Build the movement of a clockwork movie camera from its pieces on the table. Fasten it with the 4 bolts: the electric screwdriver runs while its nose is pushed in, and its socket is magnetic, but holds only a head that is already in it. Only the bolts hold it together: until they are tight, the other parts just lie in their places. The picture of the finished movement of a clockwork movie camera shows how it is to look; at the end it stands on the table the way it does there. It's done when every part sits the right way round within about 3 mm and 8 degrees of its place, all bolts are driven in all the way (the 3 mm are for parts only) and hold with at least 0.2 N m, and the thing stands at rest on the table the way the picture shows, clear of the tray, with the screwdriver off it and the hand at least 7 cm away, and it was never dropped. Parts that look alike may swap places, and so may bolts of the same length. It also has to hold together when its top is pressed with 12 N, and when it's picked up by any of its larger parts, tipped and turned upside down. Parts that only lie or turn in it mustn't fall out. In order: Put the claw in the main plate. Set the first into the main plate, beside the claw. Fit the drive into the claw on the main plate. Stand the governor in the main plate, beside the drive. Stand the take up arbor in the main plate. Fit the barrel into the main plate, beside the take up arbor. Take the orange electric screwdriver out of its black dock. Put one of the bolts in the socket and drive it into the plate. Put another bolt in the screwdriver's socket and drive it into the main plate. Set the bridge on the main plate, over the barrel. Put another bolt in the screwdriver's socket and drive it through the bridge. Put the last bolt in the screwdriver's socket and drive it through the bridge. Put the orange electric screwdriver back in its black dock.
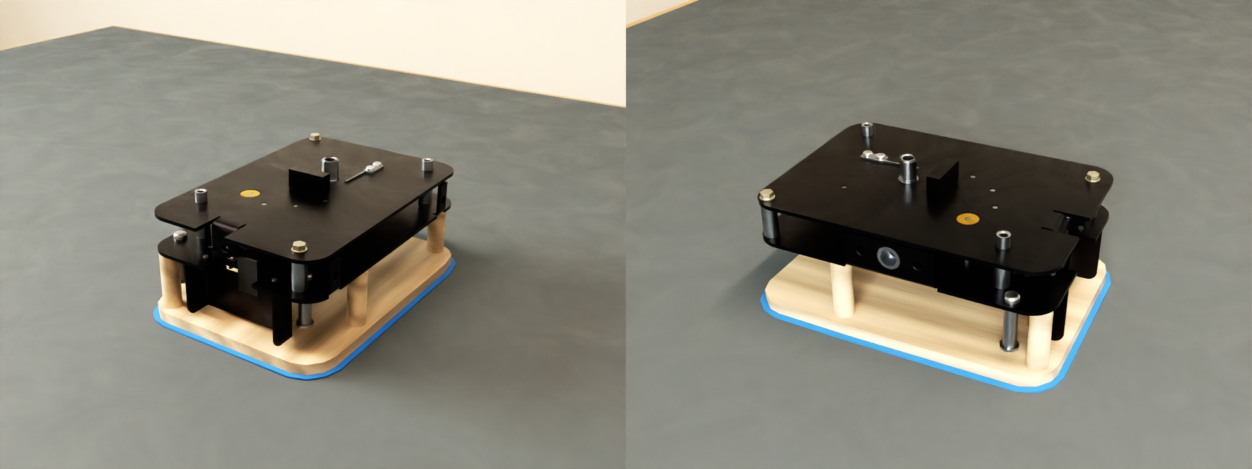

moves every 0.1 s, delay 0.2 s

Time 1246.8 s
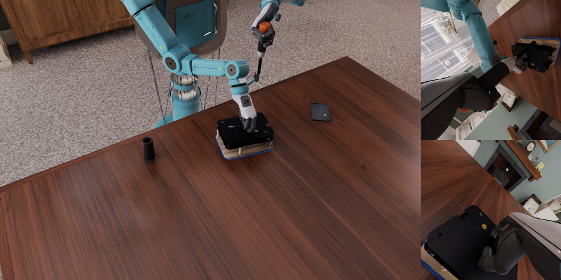C546 R536716476497600499531501405013t517527607i518565609m507545563e469680539 L555645508540527413591476534000t537435602i519466573m505466572e596644613

hold
R500501500
hold
R500502500
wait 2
Li502487482
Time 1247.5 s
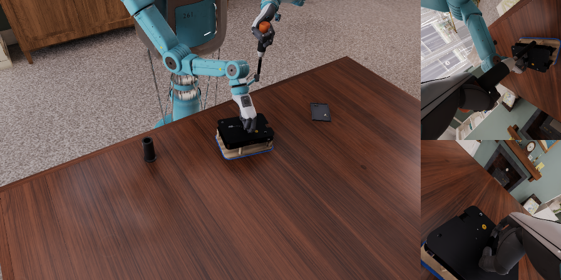C546 R536716476497600499531500405013t517527607i518565609m507545563e469680539 L554645508540527413591476534000t537435602i519466573m505466572e595644613

hold
Re507501511
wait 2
R499502500
hold
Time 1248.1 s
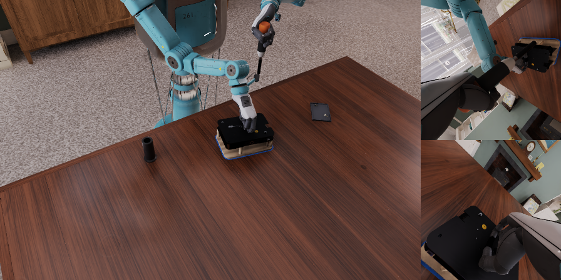C546 R536716476497600499531500405013t517527607i518565609m507545563e471680541 L554645508540527413591476534000t537435602i519466573m505466572e596644613

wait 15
Li503488482
hold
hold
hold
hold
hold
Lm502491480
hold
hold
hold
Lm501491480
hold
hold
hold
hold
hold
Lm500491480
hold
hold
hold
R499500500500500499500
R499497500500500497500e494503499
R499496500500500496500
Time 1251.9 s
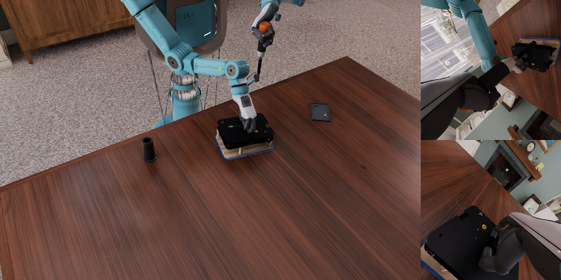C546 R536716476497600499531500405013t517527607i518565609m507545563e471680542 L555645508540527413591476534000t537435602i520466573m505466572e596644613

R500496501e494501496
R500497501
R500498500e496500493
hold
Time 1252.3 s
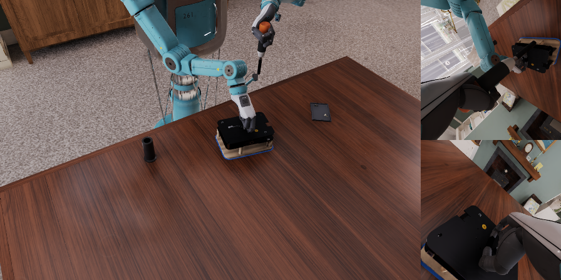C546 R535715476501600499531499405013t517527607i518565609m507545563e468681540 L555645507540527413591476534000t537435602i520466573m505466572e595644613

R499499500e496500494
hold
R500499499e497499493 Lm501491480
hold
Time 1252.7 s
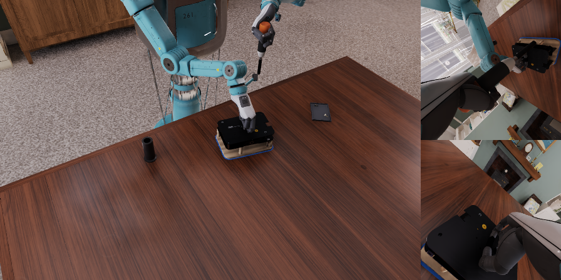C546 R535715476501600499531499405013t517527607i518565609m507545563e467681538 L555645507540527413591476534000t537435602i520466573m505466572e596644613

R501498500e497499493 Lt498494497
R500498501
Re496499494
R500499501
